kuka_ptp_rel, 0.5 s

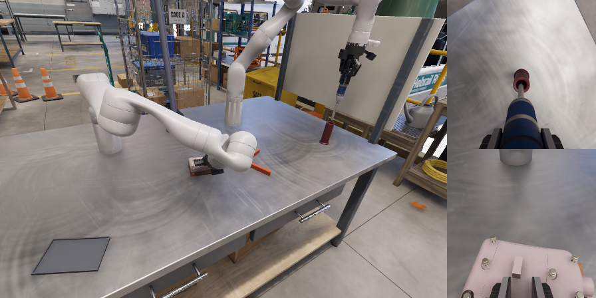R joints 4 85 -66 52 26 103 122, 418 -36 61, -79 10 -61, 12 99 0, 19. L joints -59 34 -43 64 22 90 141, 467 638 332, 0 0 -100, 87 -50 0, 33. Camera 1053 -381 554, -71 47 -52, 52 85 6

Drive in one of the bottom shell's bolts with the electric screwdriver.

R: GRIP(18.5)
L: PTP_REL {A1 0.24, A2 -0.86, A3 -0.23, A4 0.51, A5 -0.43, A6 0.27, A7 -0.62}
L: GRIP(20.1)
